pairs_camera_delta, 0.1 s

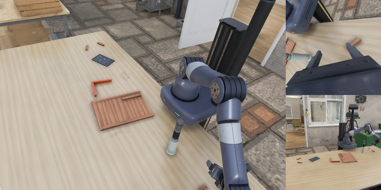R 324 318 874, 9 1 100, 85 53 -8, 84. Base. Camera 1641, 8 -73 -68

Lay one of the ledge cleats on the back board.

position x=+36 y=+19 z=+4 rotation rx=-2.2 ry=-2.1 rz=-13.4
